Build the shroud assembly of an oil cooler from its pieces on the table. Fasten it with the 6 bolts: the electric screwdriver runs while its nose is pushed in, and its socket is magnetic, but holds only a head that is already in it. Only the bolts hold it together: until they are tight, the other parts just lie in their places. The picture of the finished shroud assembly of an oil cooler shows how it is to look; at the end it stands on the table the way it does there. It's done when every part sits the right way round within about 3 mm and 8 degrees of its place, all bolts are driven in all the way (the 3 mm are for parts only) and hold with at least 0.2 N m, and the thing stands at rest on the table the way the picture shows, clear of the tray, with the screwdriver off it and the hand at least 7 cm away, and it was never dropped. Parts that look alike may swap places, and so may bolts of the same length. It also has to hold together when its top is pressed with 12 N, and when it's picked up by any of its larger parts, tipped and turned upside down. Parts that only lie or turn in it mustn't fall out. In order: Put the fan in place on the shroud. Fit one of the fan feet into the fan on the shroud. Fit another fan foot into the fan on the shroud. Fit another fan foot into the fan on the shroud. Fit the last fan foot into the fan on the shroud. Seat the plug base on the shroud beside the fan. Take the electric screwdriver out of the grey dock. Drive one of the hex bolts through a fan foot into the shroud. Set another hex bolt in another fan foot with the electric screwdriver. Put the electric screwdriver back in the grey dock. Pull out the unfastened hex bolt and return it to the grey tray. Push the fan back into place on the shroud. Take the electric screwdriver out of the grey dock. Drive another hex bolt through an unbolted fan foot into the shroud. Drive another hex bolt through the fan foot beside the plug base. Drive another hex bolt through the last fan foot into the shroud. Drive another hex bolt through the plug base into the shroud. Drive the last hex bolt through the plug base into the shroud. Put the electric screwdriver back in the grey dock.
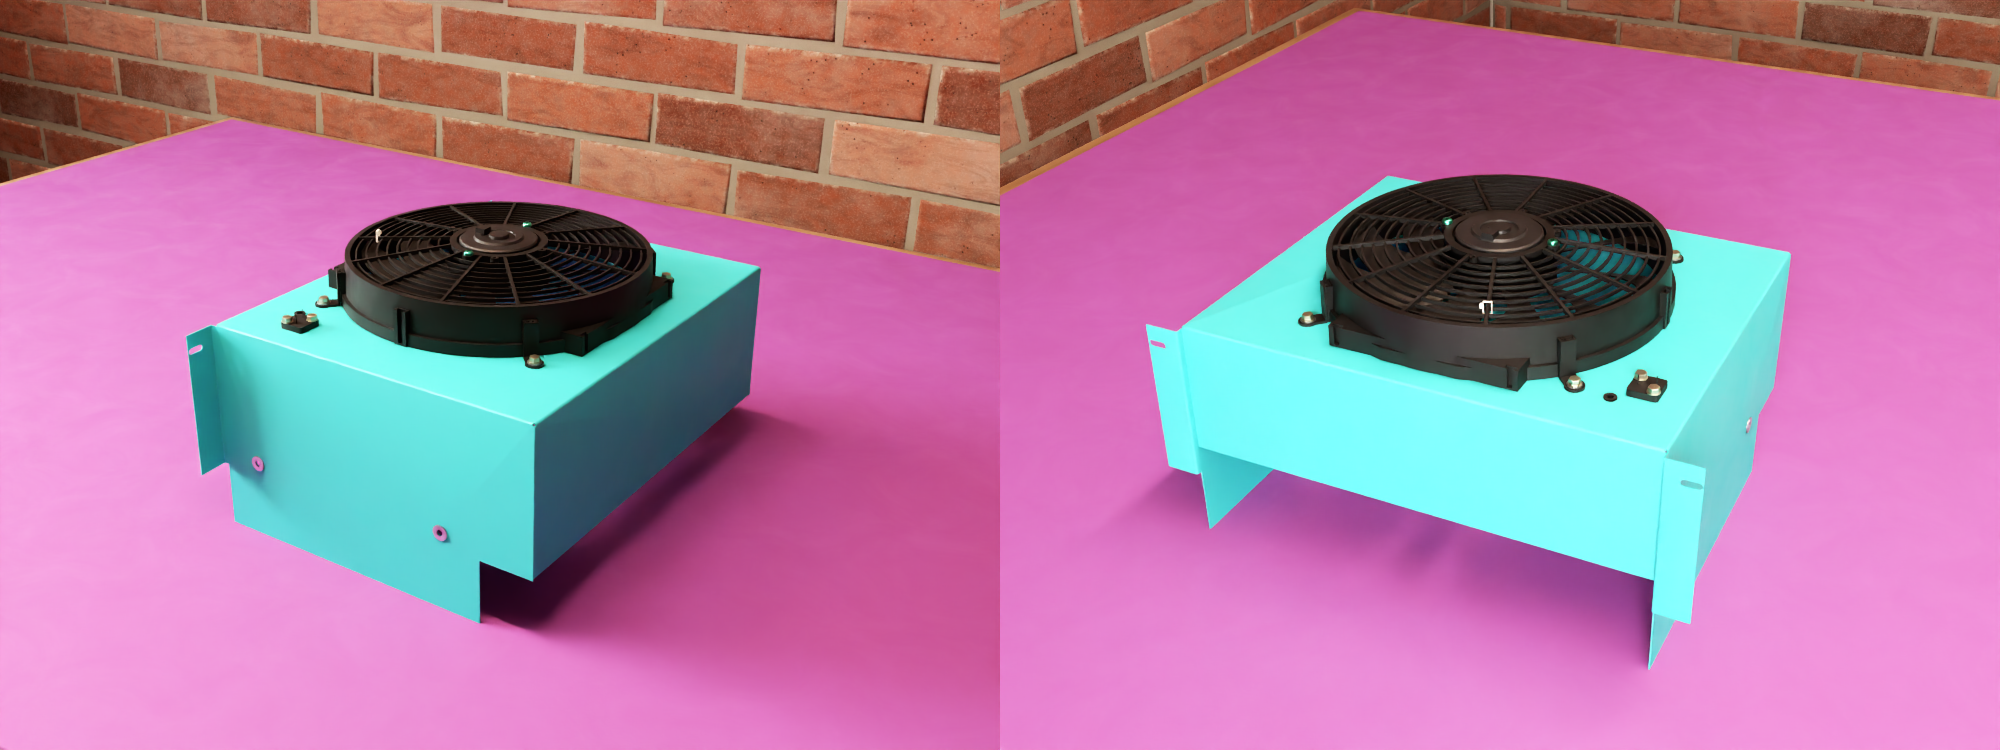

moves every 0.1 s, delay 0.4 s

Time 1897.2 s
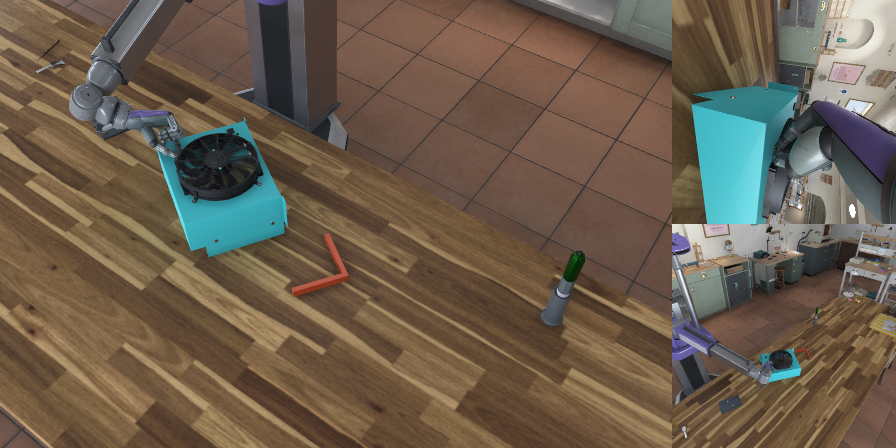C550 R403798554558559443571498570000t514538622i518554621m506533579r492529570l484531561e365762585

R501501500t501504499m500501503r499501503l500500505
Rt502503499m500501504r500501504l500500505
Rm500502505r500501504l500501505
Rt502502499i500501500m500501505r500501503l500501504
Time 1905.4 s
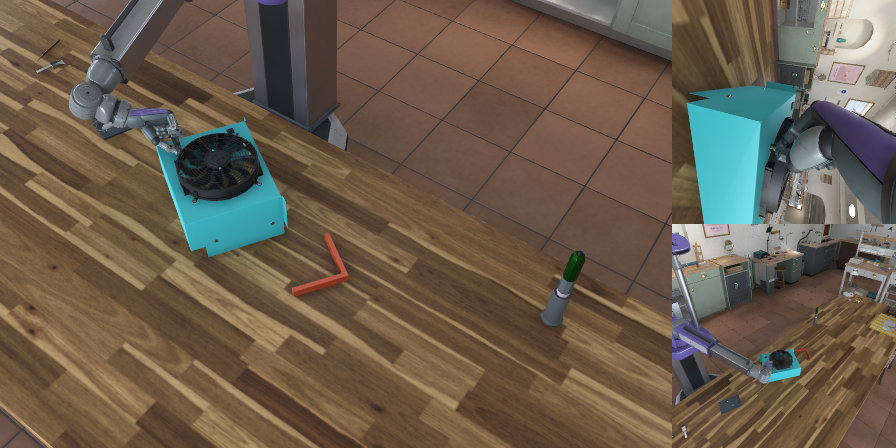C550 R403796553558559443571498570000t514545621i518552620m506534571r492529564l483531557e365761584

hold
hold
Rt503509496i502491497m500499500r500500501l500500502
R499499500t502505498i501495498m500501503r500501505l500500505
Rt502497500i499502500m500501508r500501506l499501511
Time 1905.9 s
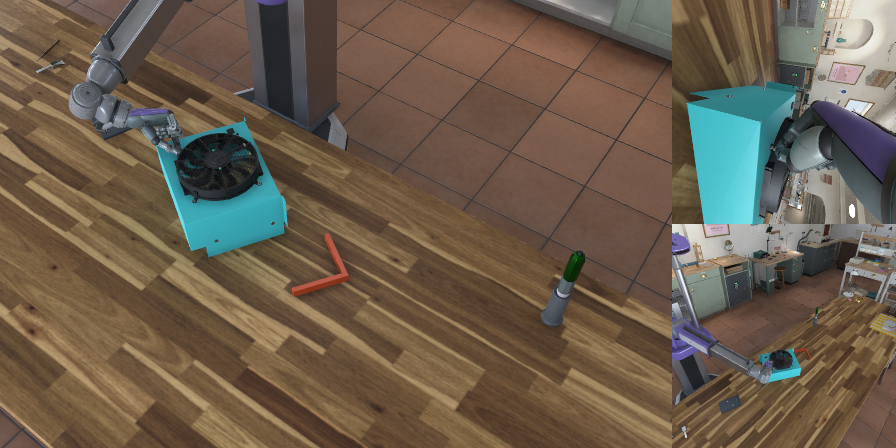C550 R403796553558559443571498570000t514545621i518552620m506534571r492529564l483531557e365761584

Rt501491501i498507502m500502513r499502511l499501508
Rt501491501i498509502
Rt500493500i498508501r499502506l500501502
Ri499504501m500501504r500501503l500501504
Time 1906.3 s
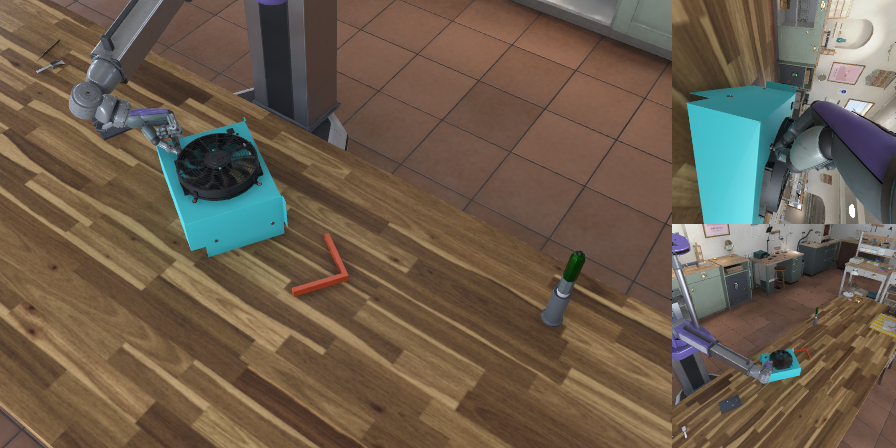C550 R403796553558559443571498570000t514545621i518552620m506534572r492529567l483531560e365761584

Rt500499500l500501504
hold
Rm500500501
Rl500500501
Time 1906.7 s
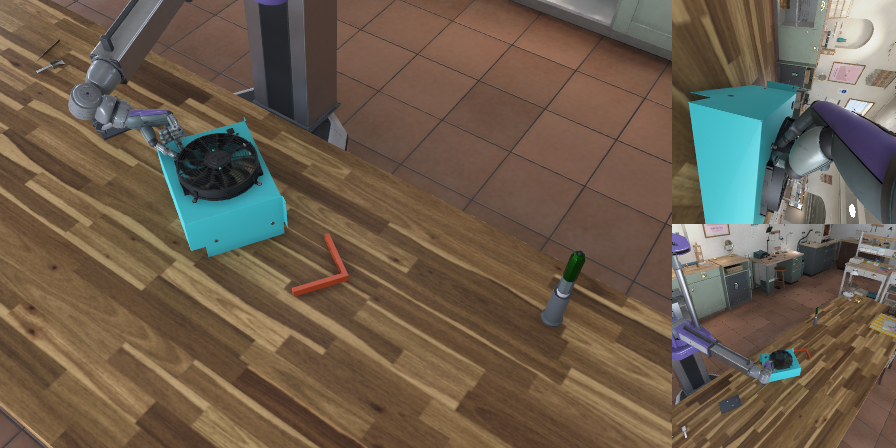C550 R403796553558559443571498570000t515536622i516560622m506536585r491531577l482532567e365761584

hold
hold
hold
hold
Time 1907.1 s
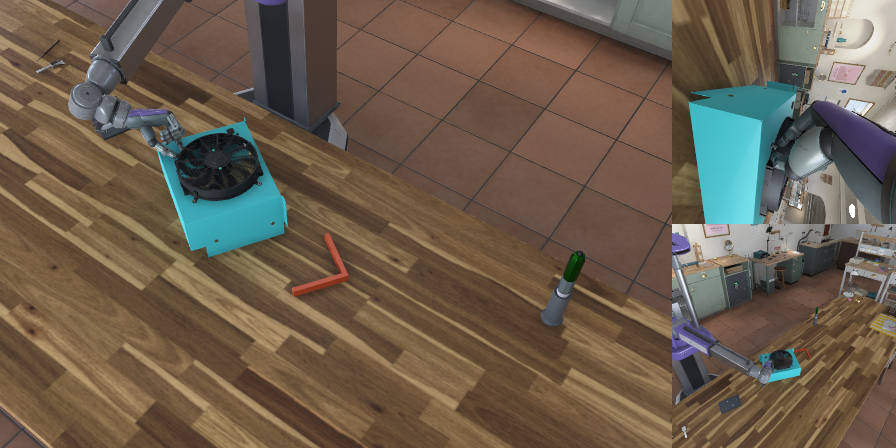C550 R403796553558559443571498570000t515535622i516560622m506536587r491531578l482533570e365761584

hold
Ri500501500
hold
hold
hold
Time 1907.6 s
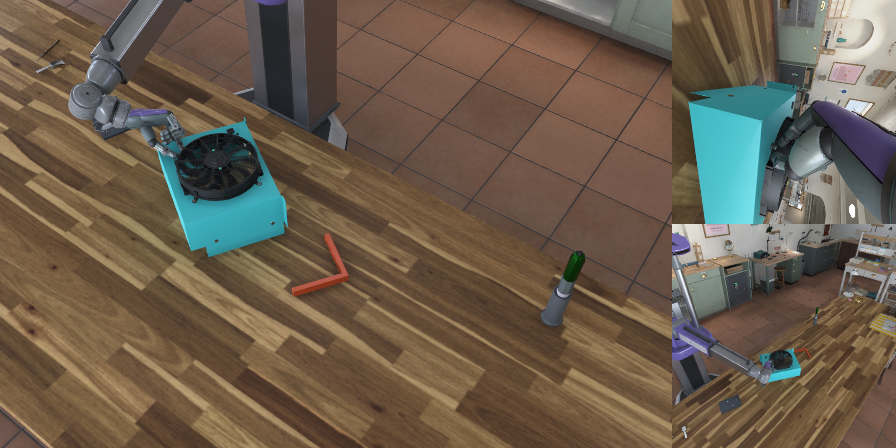C550 R403796553558559443571498570000t515535622i516560622m506536587r491531578l482532570e365761584

hold
hold
hold
hold
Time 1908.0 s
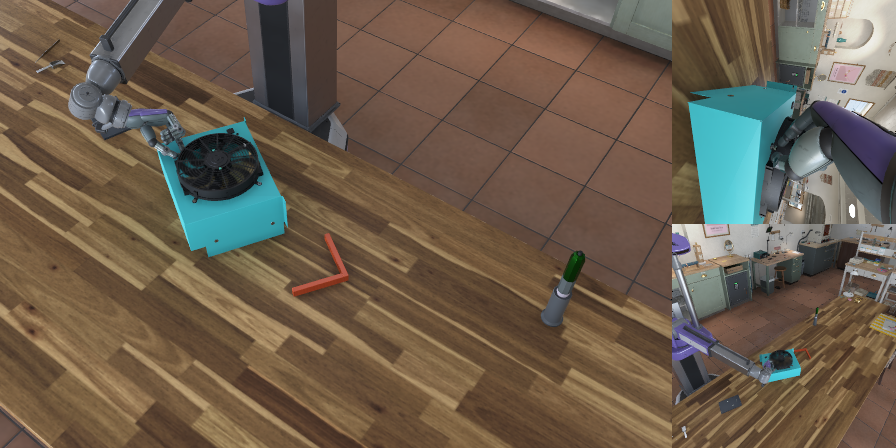C550 R403796553558559443571498570000t515535622i516561622m506536587r491531578l482532570e365761584

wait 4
Ri500499499
Ri500498499
hold
Ri500500501
Ri500501501
hold
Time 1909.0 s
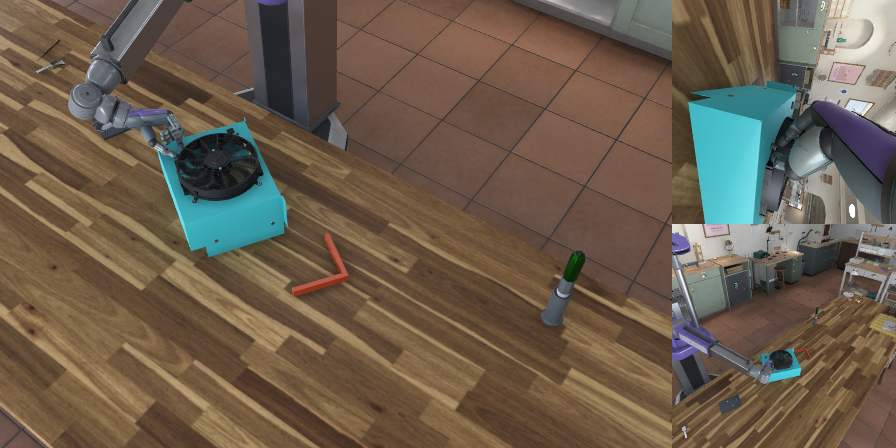C550 R403796553558559443571498570000t515535622i516560621m506536587r491531578l482532570e365761584

hold
hold
hold
hold
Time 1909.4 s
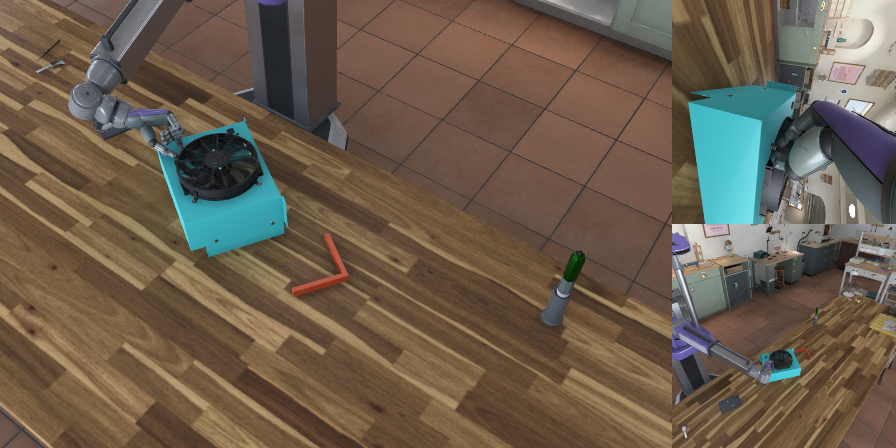C550 R403796553558559443571498570000t515535622i516560622m506536587r491531578l482532570e365761584

hold
hold
Ri499501500
hold
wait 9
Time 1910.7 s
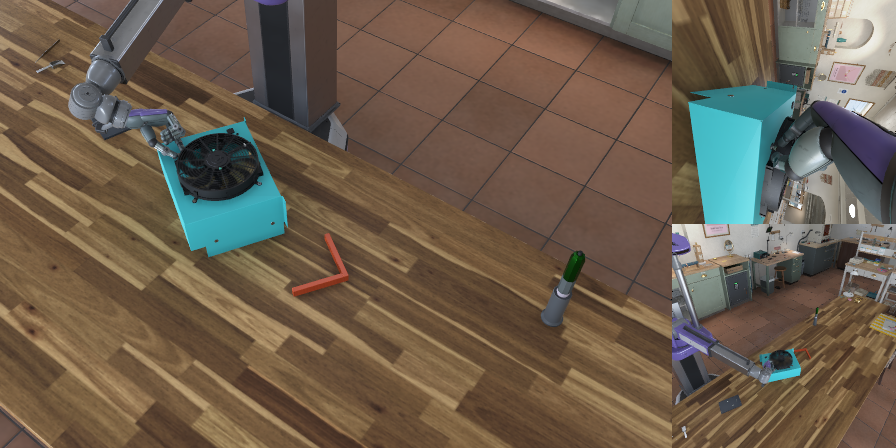C550 R403796553558559443571498570000t515535622i516560622m506536587r491531578l482532570e365761584

hold
hold
hold
hold
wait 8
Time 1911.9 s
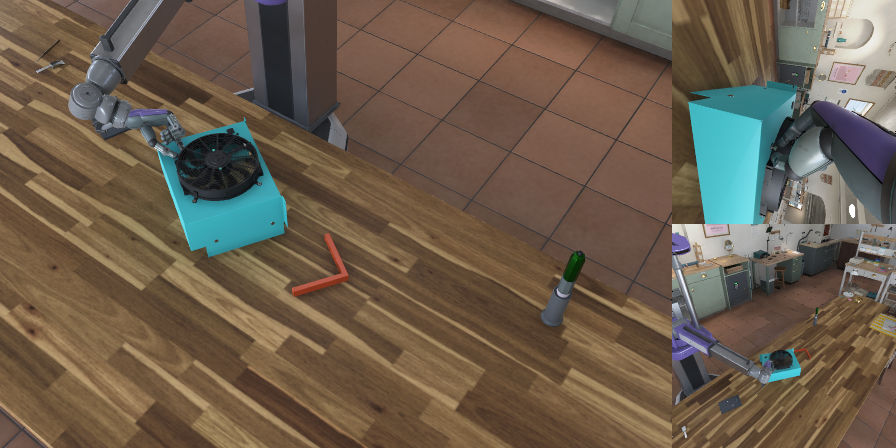C550 R403796553558559443571498570000t515535622i516560622m506536587r491531578l482532570e365761584

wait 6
R498495502
R496490504
R495483505
R496478504
R496477503
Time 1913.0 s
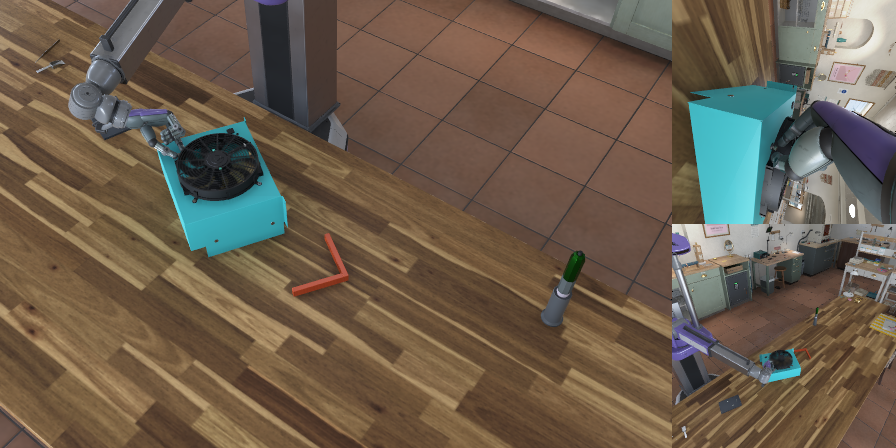C550 R403796553558559443571498570000t515535622i516561622m506536587r491531578l482532570e365761584

R497479503
R498486503
hold
hold
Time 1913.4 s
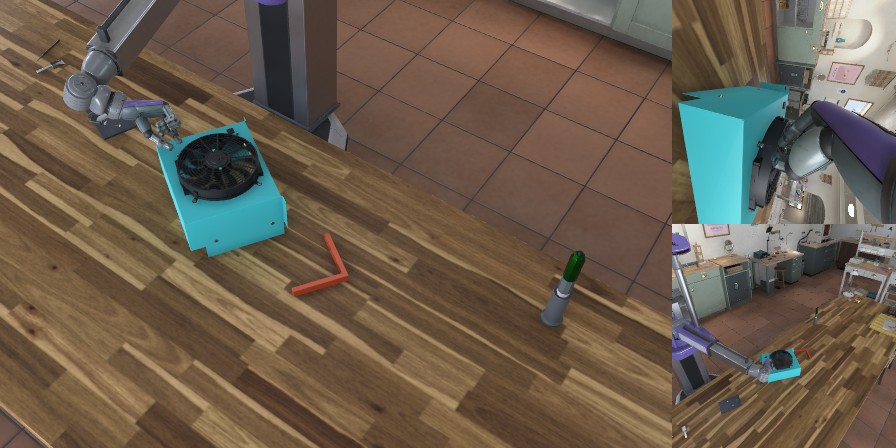C550 R401788554558559443571498570000t515535622i516561622m506536587r491531578l482532570e363754586

R500499501
hold
hold
Rt500499500
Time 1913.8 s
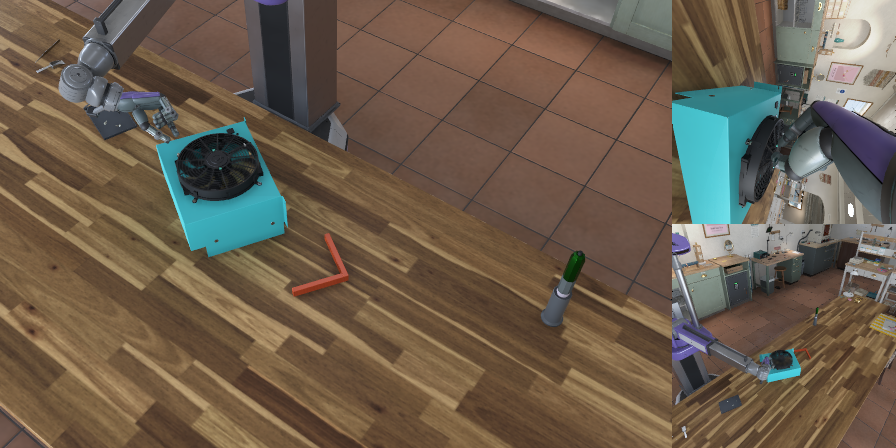C550 R401785555558559443571498570000t515535622i516561622m506536587r491531578l482532570e363751586

Rt500495501i499507501
Rt500482503i499520501
Rt500467502i499533499
Rt500465499i500534496
Rt501474497
Rt500485497i501511497
hold
